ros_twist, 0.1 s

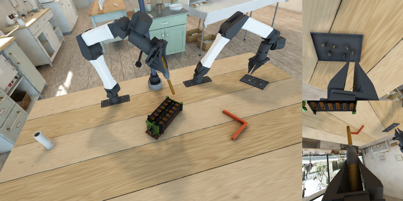R 284 -2 316, 50 66 -57, -80 60 0, 30. L 149 634 49, -1 2 -100, -94 -33 1, 16. Camera 820 -148 682, -70 9 -70, 23 97 -11

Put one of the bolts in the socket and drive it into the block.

right_twist: {linear: {x: -0.170, y: 0.132, z: -0.063}, angular: {x: -0.03, y: 0.02, z: 0.56}}
right_gripper: {position: 0.025}
left_twist: {linear: {x: 0.000, y: 0.000, z: 0.000}, angular: {x: 0.00, y: 0.00, z: 0.00}}
left_gripper: {position: 0.016}
